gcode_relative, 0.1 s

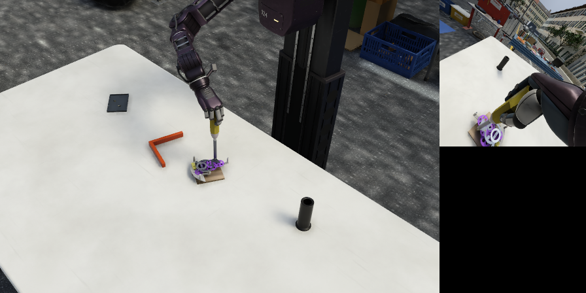R 432 129 204, -6 12 -99, 5 99 12, 21, tips 12 13 104, 19 45 106, 5 47 105, -8 36 47, -18 35 42. Base. Camera 1125 1114 1164, -44 -61 -66, -82 58 1

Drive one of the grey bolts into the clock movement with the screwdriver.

G91 G1 X-0.7 Y2.7 Z-0.9 A0.0 B0.0 C0.0 S5.8
